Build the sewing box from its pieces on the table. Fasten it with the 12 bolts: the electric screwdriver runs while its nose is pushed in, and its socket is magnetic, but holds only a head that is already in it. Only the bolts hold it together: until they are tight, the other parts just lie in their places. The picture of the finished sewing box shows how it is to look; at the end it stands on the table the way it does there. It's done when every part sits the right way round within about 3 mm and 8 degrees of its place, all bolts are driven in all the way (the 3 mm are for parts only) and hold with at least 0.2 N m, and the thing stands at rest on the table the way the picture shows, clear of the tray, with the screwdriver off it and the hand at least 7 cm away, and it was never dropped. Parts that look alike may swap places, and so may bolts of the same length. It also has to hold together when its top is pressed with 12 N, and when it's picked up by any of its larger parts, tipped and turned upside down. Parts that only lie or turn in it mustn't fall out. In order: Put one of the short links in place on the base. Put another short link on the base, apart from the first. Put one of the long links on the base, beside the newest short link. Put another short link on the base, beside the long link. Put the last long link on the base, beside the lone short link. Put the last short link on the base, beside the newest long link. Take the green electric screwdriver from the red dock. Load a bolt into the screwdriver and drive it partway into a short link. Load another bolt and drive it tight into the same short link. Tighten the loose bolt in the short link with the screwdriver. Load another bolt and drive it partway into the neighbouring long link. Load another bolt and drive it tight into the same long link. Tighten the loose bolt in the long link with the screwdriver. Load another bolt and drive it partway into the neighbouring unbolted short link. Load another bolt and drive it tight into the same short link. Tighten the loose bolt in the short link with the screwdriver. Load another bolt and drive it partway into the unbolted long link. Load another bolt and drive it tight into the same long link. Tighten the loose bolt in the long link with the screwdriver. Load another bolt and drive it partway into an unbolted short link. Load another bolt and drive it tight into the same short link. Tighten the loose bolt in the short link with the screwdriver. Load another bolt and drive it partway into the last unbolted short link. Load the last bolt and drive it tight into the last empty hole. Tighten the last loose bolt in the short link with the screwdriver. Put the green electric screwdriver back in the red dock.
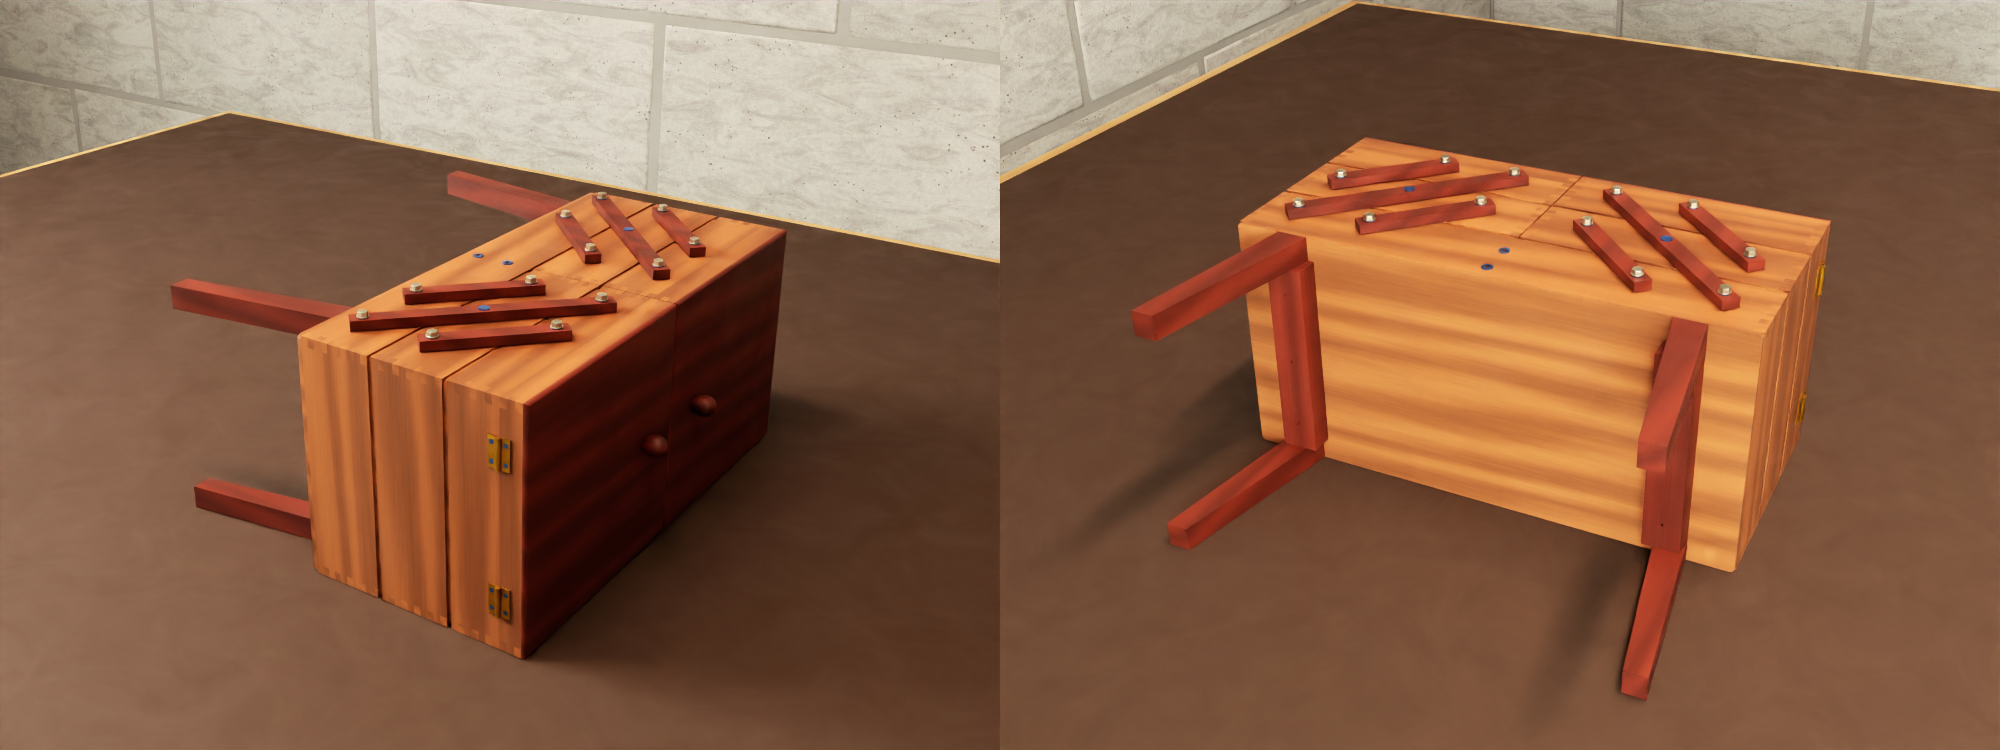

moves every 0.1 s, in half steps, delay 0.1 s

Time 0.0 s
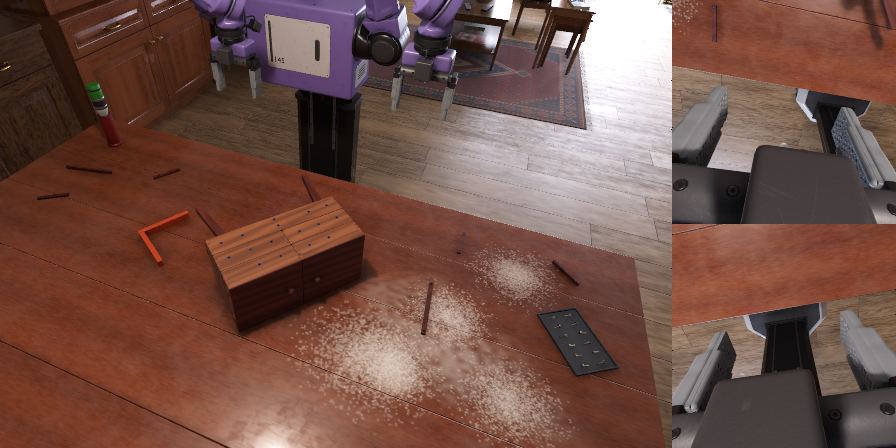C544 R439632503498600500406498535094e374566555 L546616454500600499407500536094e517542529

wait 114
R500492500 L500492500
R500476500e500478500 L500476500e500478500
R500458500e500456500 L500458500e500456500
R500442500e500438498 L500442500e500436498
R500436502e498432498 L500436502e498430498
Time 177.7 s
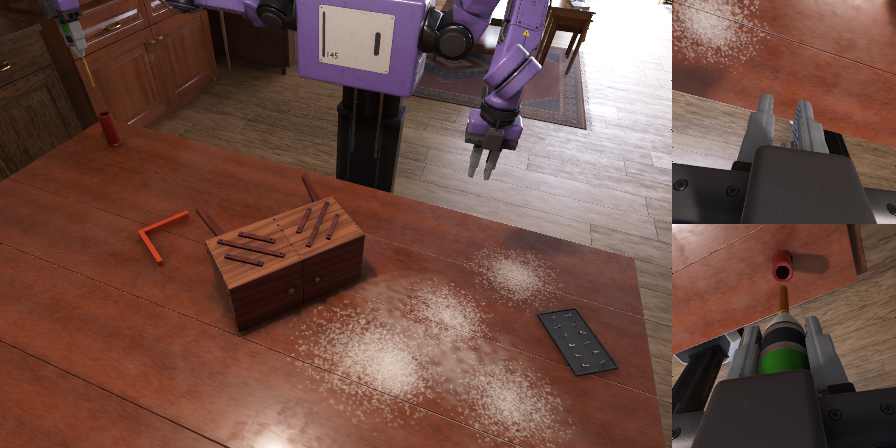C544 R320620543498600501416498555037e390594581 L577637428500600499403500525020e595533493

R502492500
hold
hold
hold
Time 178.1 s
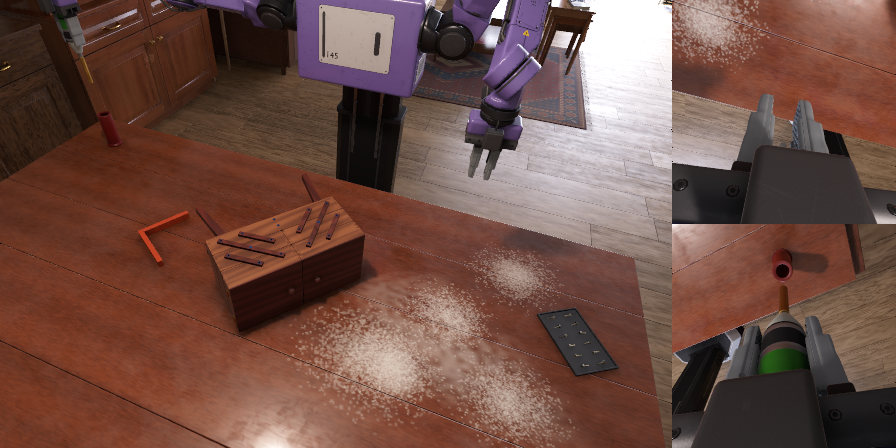C544 R320619543498600502416498555037e390594581 L577637428500600499403500525020e595533493

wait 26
R501496496 L506500501500498500500 B500500505
R501496482500498500500 L513500504500496500500e481492507 B500500514
R505496458500494500500 L529500511500494500500e459484515 B500500526
R510496433500490500500 L544502518500490500500e444478519 B500500536
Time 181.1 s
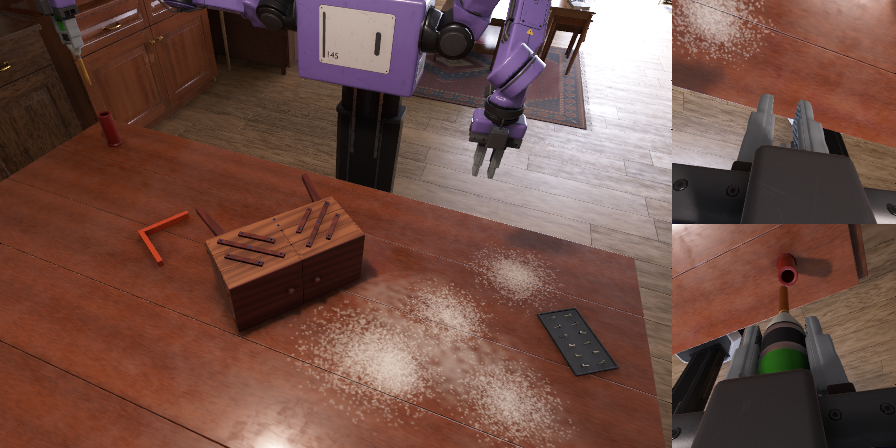C544 R320619535499600501414498551037e389593575 L582636431500600499402500520020e595532496

R512496419500488500500 L553502521500488500500e442480520 B500500546
R515496415500488500500 L554502526500488500500e448484517 B500500554
R520496418500488502500 L554500528500488500500e455488512 B500500562
R523496425500490502500 L547500531500490500500e464492510 B500500569
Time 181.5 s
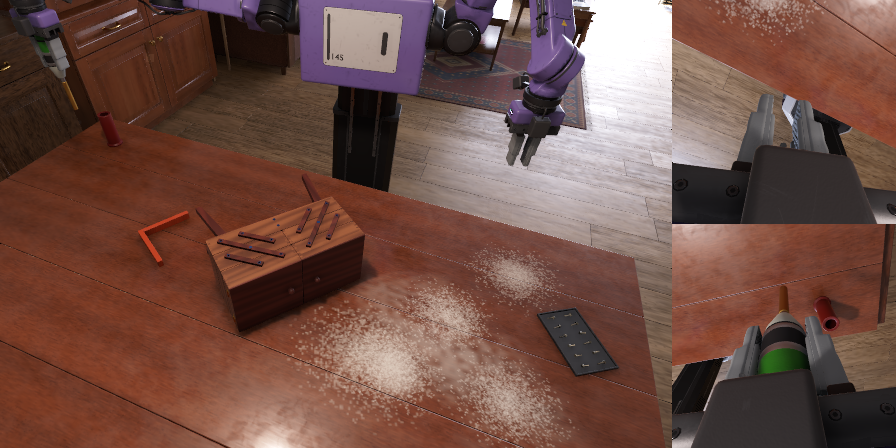C544 R328619499499600502406498535037e388589557 L604637443500600499400500503020e594529505

R526494431498490502500 L543500532500490500500e470492507 B500500576
R529496440498492500500 L535500531500492500500 B500500580
R527496450500492500500 L530500528500492500500e483496503 B500500583
R525496464500494500500 L522500524500494500500 B500500585
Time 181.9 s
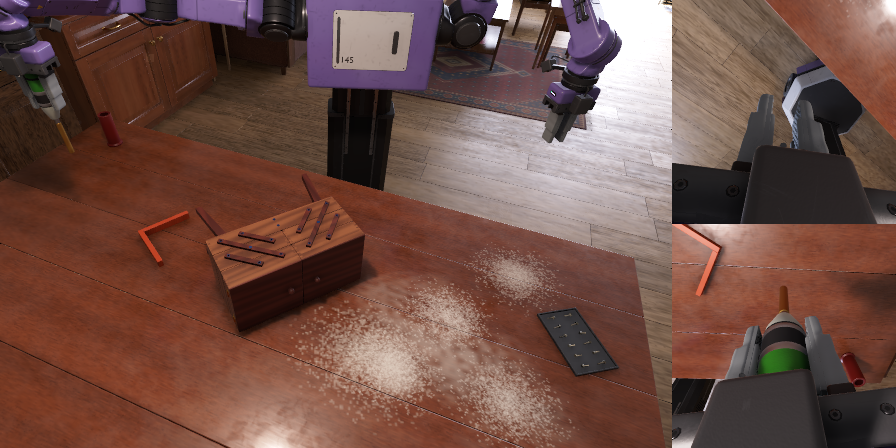C544 R355619442498600501400498505037e396584514 L635637473500600499404500473020e600528526

R521496475 L517500519e486498498 B500500587
R515496484 L510500514500496500500 B500500586
R507496493498498500500 L505500509500498500500 B500500584
R500496502 L500500500 B500500580
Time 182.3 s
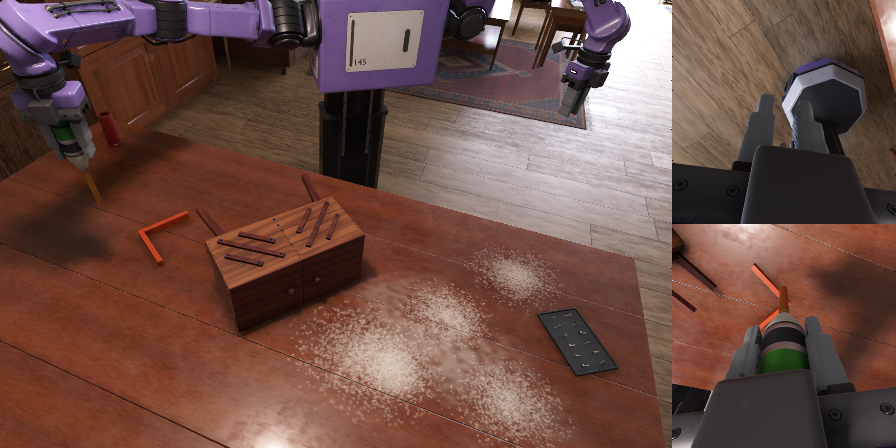C544 R387619406498600500402498482037e407582489 L652637501500600499413500451020e603528540

R490496512500500500500 L495500493500502500500 B500500575
R478496519500504500500 L493500484500504500500e506500501 B500500569
R467496525500506500500 L492500476500506500500e510502504 B500500563
R458498529500508500500 L491500468500508500500e515502509 B500500555
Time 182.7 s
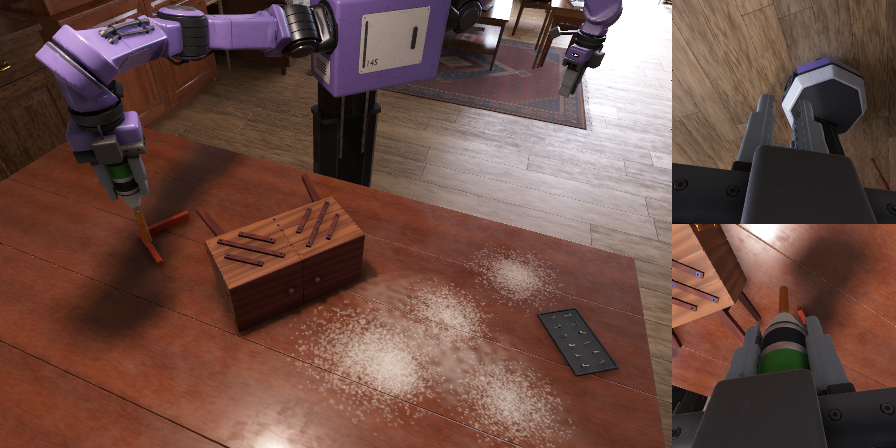C544 R423619380498600500408498461037e428583462 L661637530500600499426500433020e606528561

R450498532500508500500 L490498462500508500500e517504509 B500500546
R441498536500510500500 L490498456500510500500e522504512 B500500536
R432498539500510500500 L489498449500510500500e526506517 B500500526
R426498542500512500500 L490500443500512500500e535510522 B500500515
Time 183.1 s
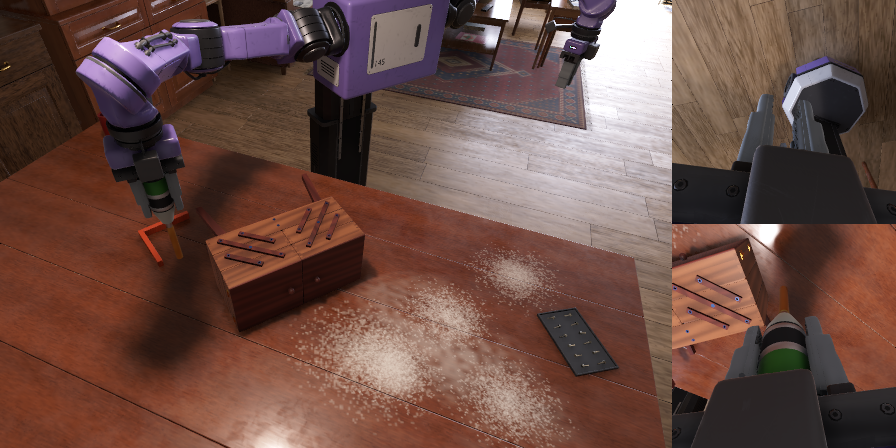C544 R434619374498600499411498455037e434587456 L663637538500600500430500429020e608529572

R421498543500512500500 L488500439500512500500e540514525 B502500505
R426498542500512500500 L488500441498512500500e541514523 B511500500
R439498536500510500500 L490500452498510500500e535514520 B524500499
R462500520 L498502463e527510517 B539500500
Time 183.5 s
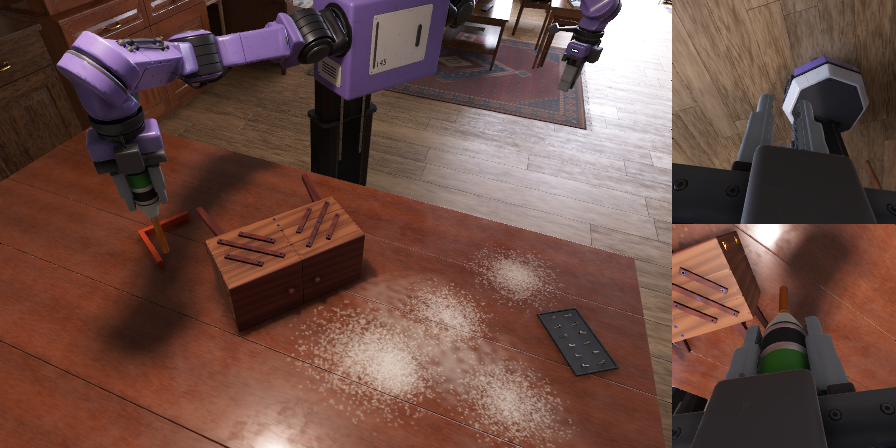C544 R425618377499600498408498460037e432593456 L663636528501600499426500433020e616531573

R485502505502504502500 L505506472502504500500e531514530 B550500500
B559500500
B564500500
B565500500
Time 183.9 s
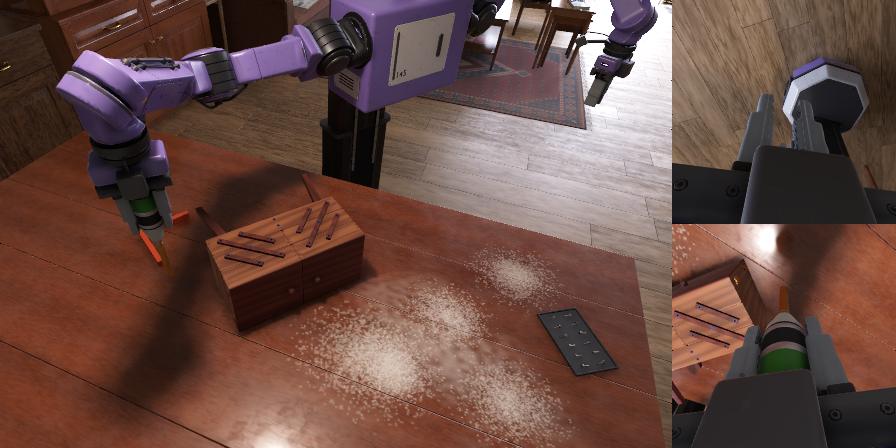C544 R434619362498600499408498462037e441594444 L675637509501600500425500434020e629532563

B562500500
B556500500
B547500500
B534500500
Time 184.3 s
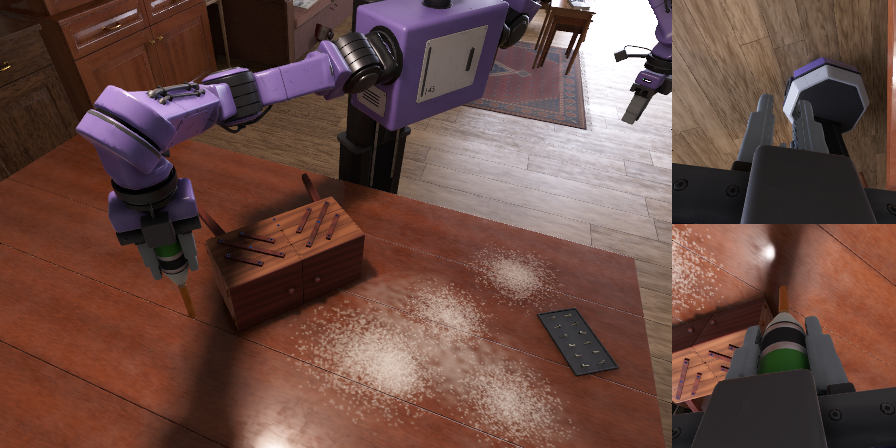C544 R450619340498600500408498462037e458594420 L690637487501600500425501434020e647533539

L497498508498500500500 B519500500
R492492511 L495496507e486494485 B506500497
R485492516 L491496503498502500500 B500500491
R472494521500504498500 L490496486498504500500e497498483 B499500481
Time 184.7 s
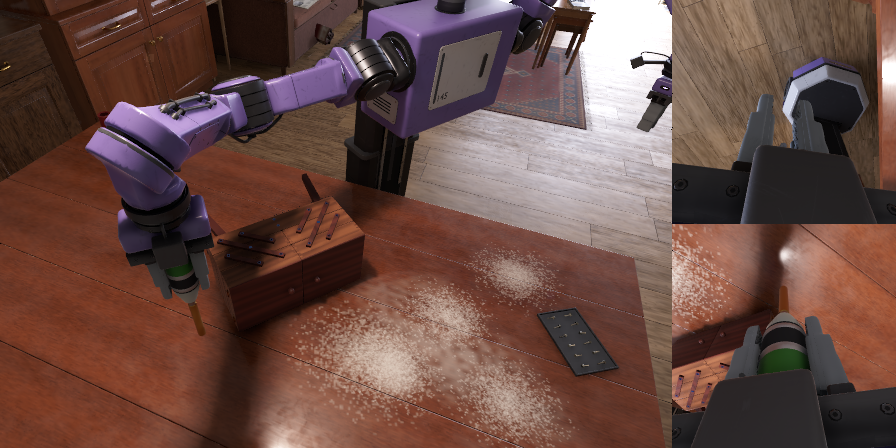C544 R452619337498600500407498462037e461594416 L693637483500600500424500434020e650533535

R457500527500508500500 L490498466500508500500 B499500470
R443502535500512500500 L489500447500510500500 B500500460
R435500547500512500500 L483502444500512500500e511508473 B500500451
R433498555500512500500 L479500448500512500500 B500500443
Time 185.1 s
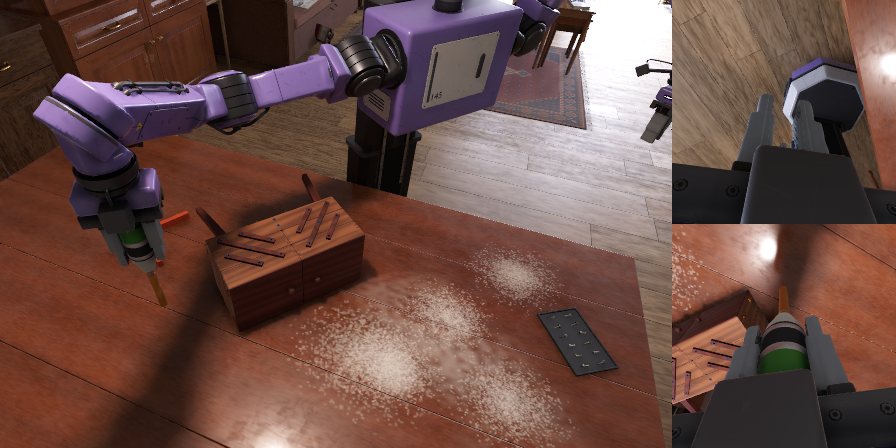C544 R426619355498600499403498477037e449599430 L687637462500600499415500447020e651533520

R439496558500510500500 L476498453500510500500 B500500435
R445496557500510500500 L475498457500510500500 B500500428
R457518558511508504500 L477500459500510500500 B500500423
R468544557523506506500 L478500466 B500500419
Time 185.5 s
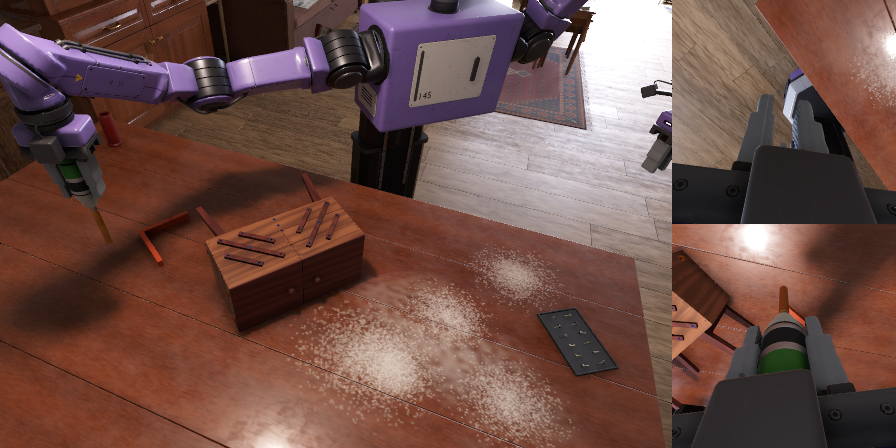C544 R389620394498600501400498503037e433601457 L669637431500600500404500470020e650534496

R478558557532504506500 L480500474498508500500 B500500416
R485554550530502503500 L483500481 B500500414
R491540541522502500500 L486500487 B500500413
R497522526 L491500492500502500500 B500500414
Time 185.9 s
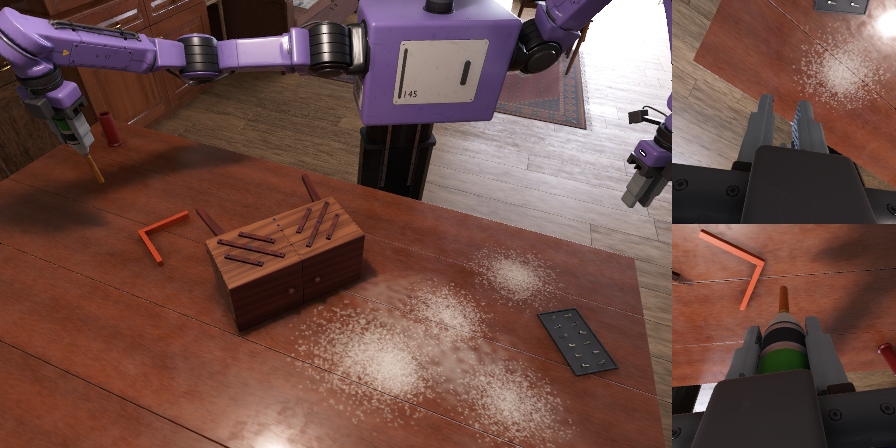C544 R364629446500599517404495527037e423602491 L642637403500600499400500498020e642534471

R502506511 L498500498 B500500417
R503488492498500502500 L506500503 B500500421
R502472476489498504500 L513500506500498500500 B500500425
R498456463481498507500 L521500510500496502500 B500500430
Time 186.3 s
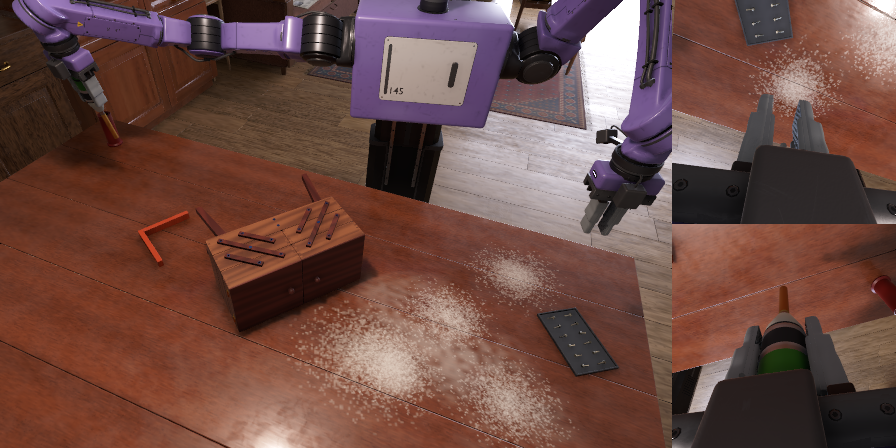C544 R355630487504598518412495546037e421602515 L617637388500600499402501518020e633535457

R494436450472498511500 L527500511500494502500 B500500437
R494432442472498511500 L534500512500494502500 B500500446
R497450435480494509500e492492474 L540502513500492500500 B500500455
R501474427491492505500 L548502515500490500500e525496519 B500500464
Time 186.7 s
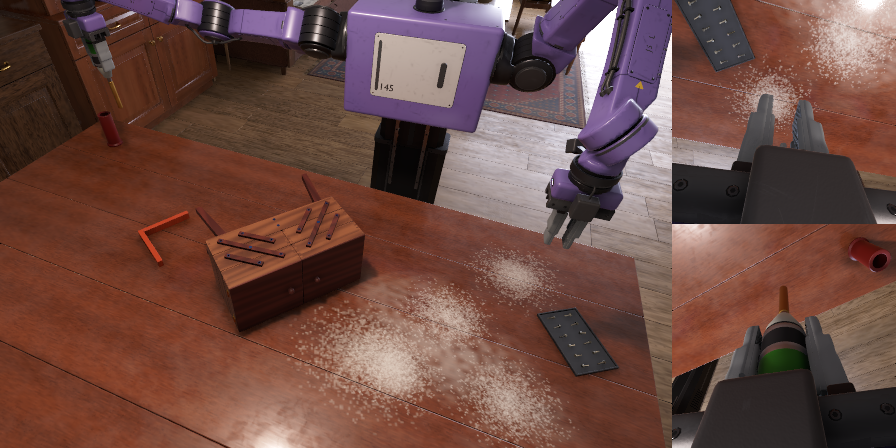C544 R351620516499600503421498561037e424600541 L598637380500600499406500533020e622534444

R500490421498490502500e489492468 L552502515500490500500 B500500474
R498494416500488502500 L554498516500488500500e529488519 B500500484
R501496415500488500500 L558502518500488500500
R500494417500488500500 L558500516500488500500
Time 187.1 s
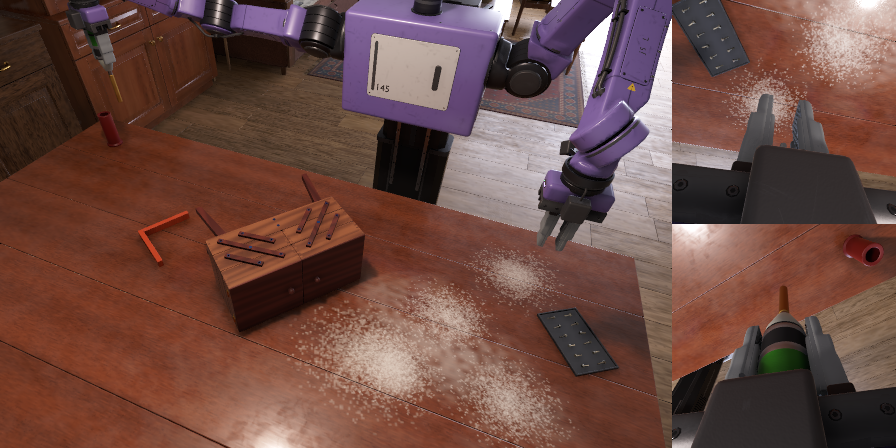C544 R351619514499600502421498561037e424597544 L598636380500600499405500532020e623534444

R502498429500490500500 L550502515500490500500
R503498450 L537500510
R501498470498496502500 L521500508
hold
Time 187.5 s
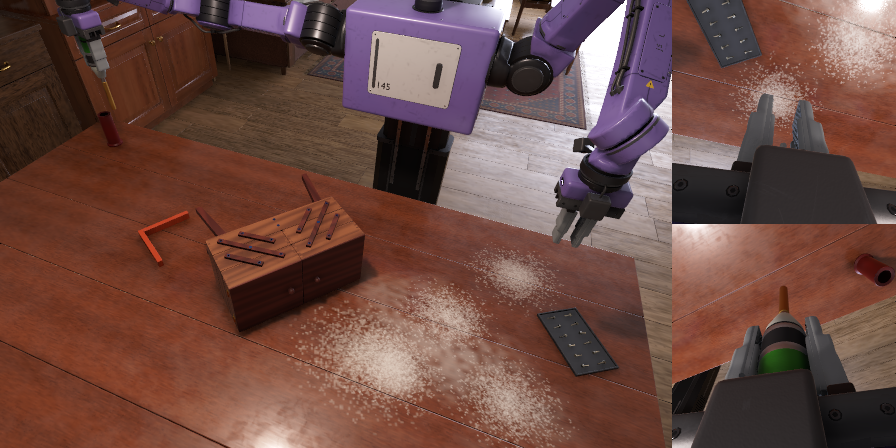C544 R351619504499600502418498557037e422594540 L605637382499600499404500528020e625533447

hold
hold
hold
hold
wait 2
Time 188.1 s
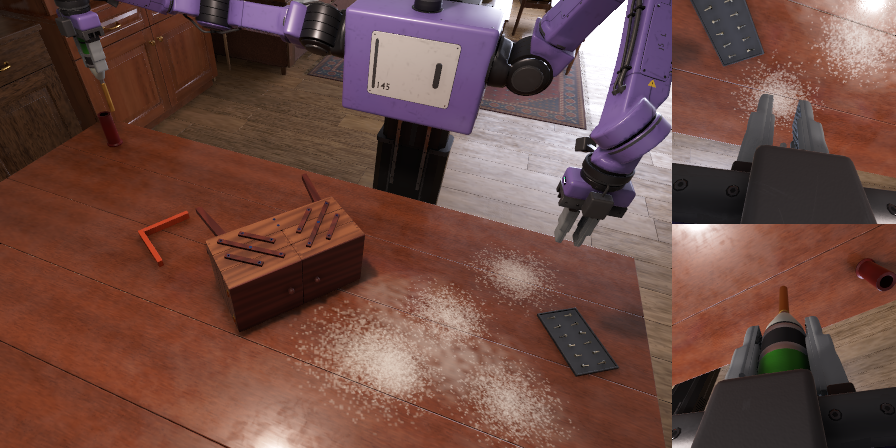C544 R351619504498600501418498557037e422594540 L606637382500600499404500528020e625533447

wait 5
L508506499500506500500
L517512497500514500500
L528524493500524500500
L536532490500532500540
L545544488500540500540
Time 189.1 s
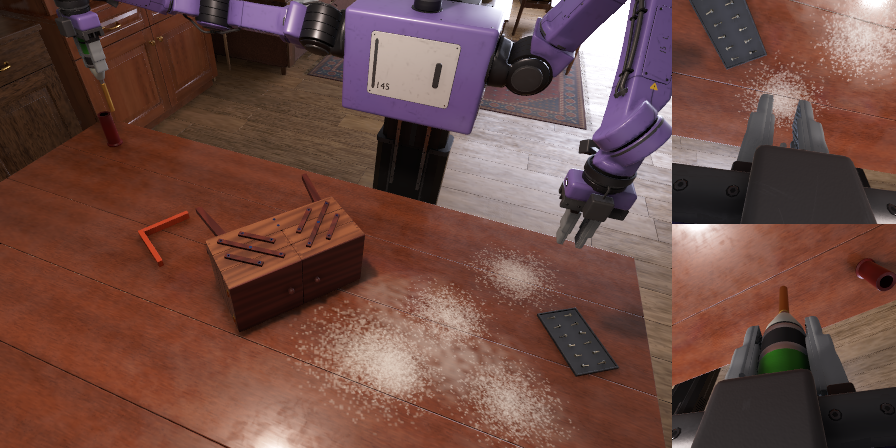C544 R351619504498600501418498557037e422594540 L608639382500600499406500535020e629534445

L549550484500546500540
L553554485500548500539
L556556483500550500500
L556558483500550500500
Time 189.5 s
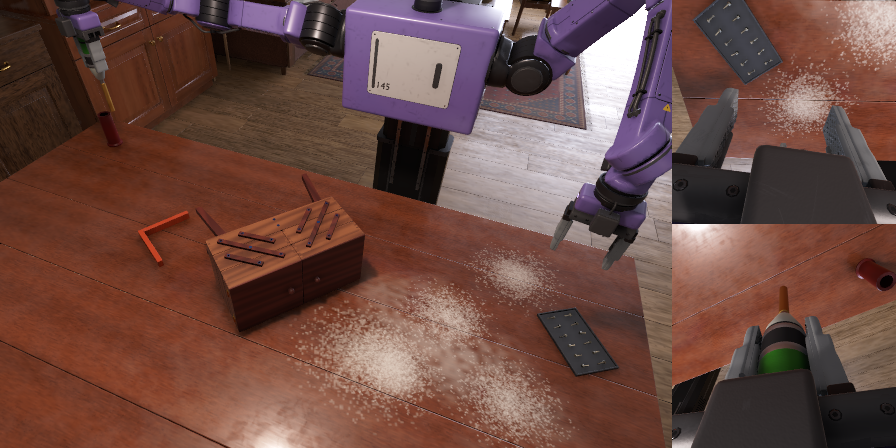C544 R351619504498600501418498557037e422594540 L616647380499600500418500557094e636540441

L556558483500550500500
L555560485500550500500
L555560485498550500500e554554481
L553560485498550500500
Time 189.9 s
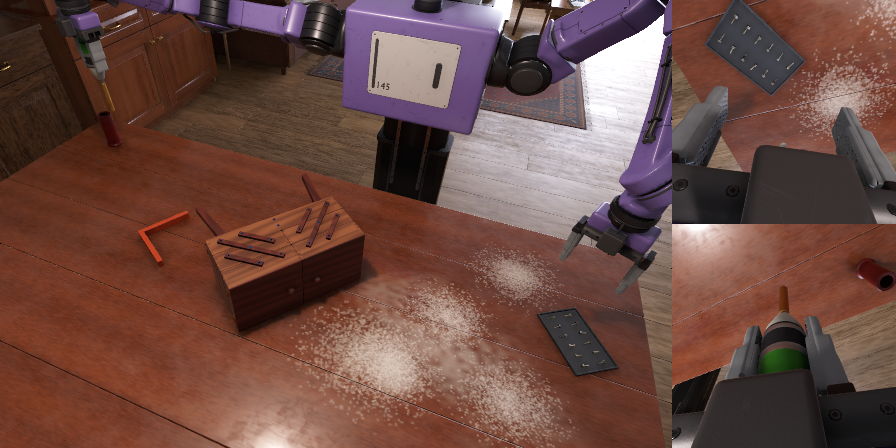C544 R351619504498600501418498557037e422594540 L624655378499600500434499575094e643546438

L553560485498550500500
L551558485498548500500
L549554486500544500500
L541548487500538500500
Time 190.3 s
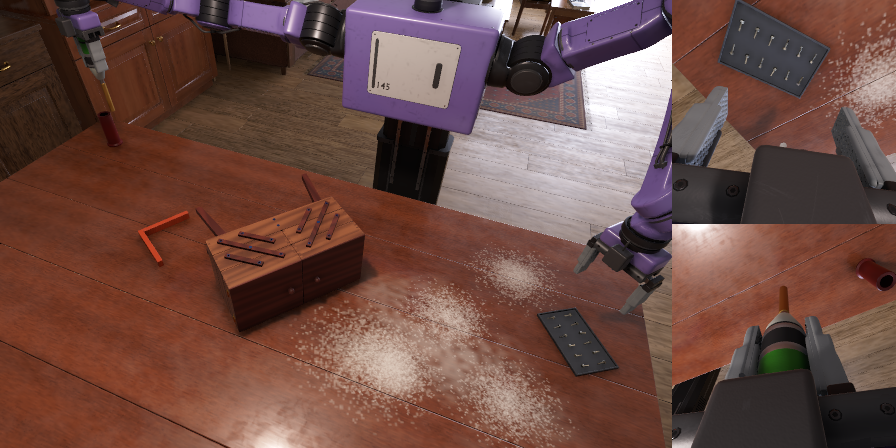C544 R351619504498600501418498557037e422594540 L634665375499600500461500592094e652557435

L534542490500532500500
L526532490498524500500
L519524493498518498500
L513516496
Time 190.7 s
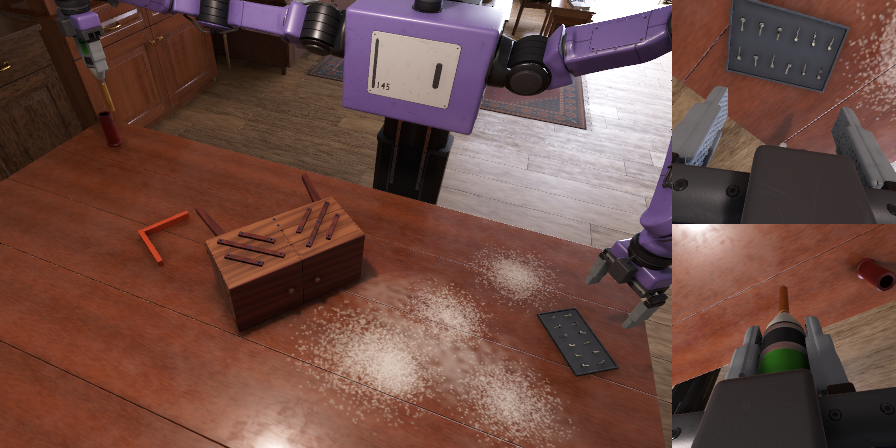C544 R351619504498600501418498557037e422594540 L640672373499600500477499597094e656563433

hold
hold
hold
hold
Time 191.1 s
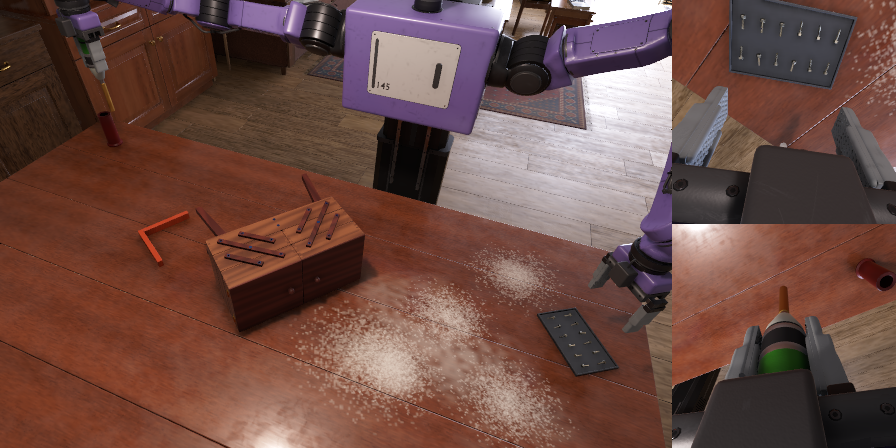C544 R351619504498600501418498557037e422594540 L641673373500600500480500598094e656563433

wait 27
L500500500500492502500
L498502498500480500500e497500495
L496506497500464500500
L496508497500452500500
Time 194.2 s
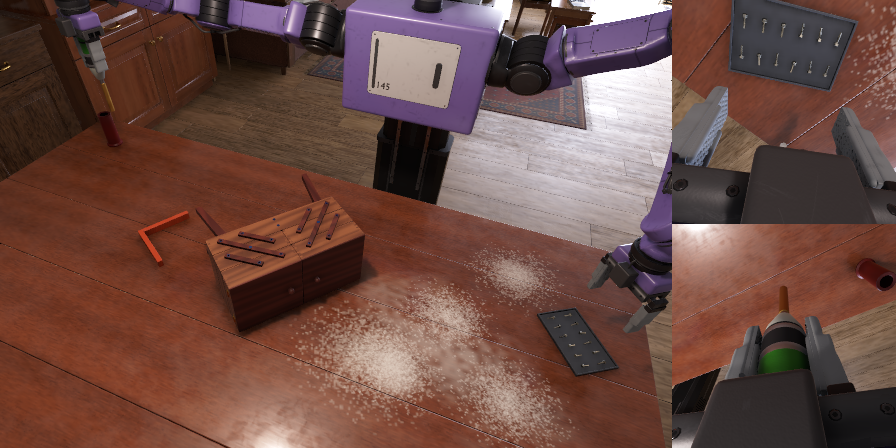C544 R351619504498600501418498557037e422594540 L640674373500600500472500596094e655563432

L494512497500440500500
L494514497500430500500
L495516495500424500500
L495516495500422500460
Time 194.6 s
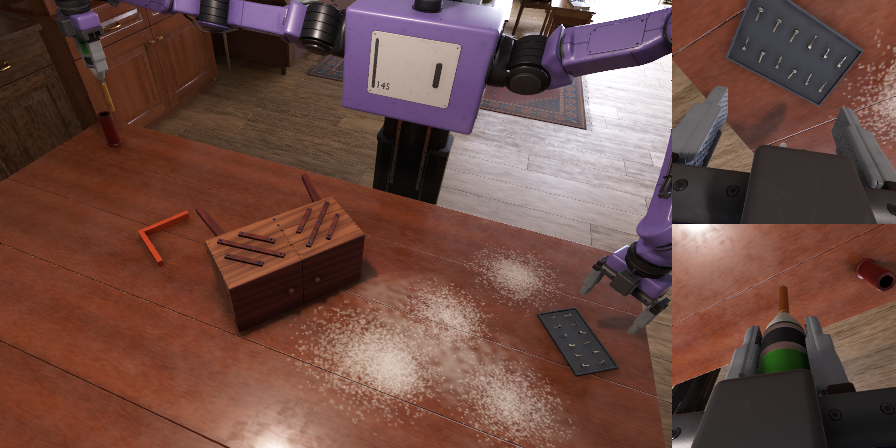C544 R351619504498600501418498557037e422594540 L639676372500600500440500580094e650561429

L495516495500422500460
L494516497500422500460e463494477
L494516497500422500460
L495516495498424500470
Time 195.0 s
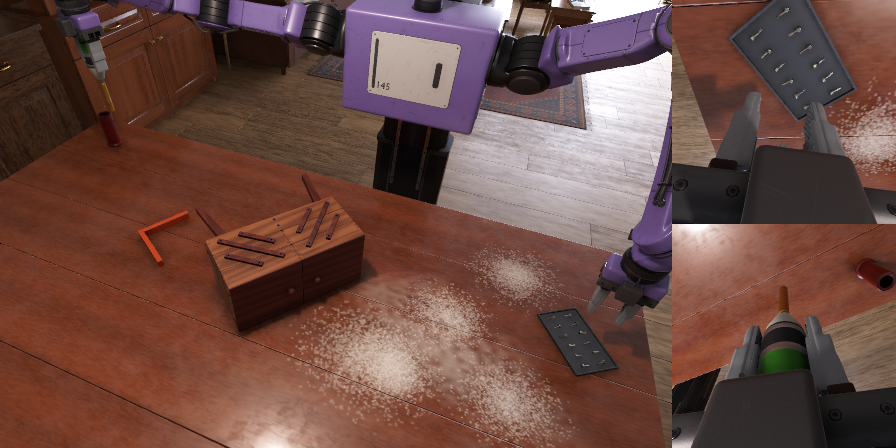C544 R351619504498600501418498557037e422594540 L637678372500600500415500552027e645560426

L495514495498424500500
L494516497500424500500
L492516497500422500500
L492516497500422500500
